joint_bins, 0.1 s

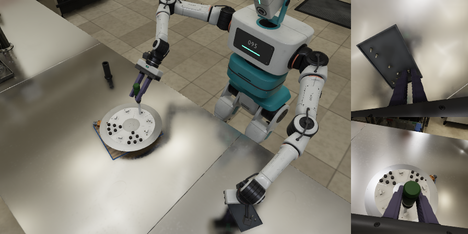R joints 102 57 -109 108 -125 49 59, 620 -254 182, 70 10 -70, 14 -99 0, 30. L joints 76 31 -83 29 -84 90 49, 568 360 20, -17 -22 -96, 79 -61 0, 10. Torso joints 324. Base. Camera 1028 515 1025, -43 -49 -76, -77 64 1

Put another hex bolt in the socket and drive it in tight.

128 128 128 128 128 128 128 1 128 137 126 150 124 122 141 20 128 128 128 128
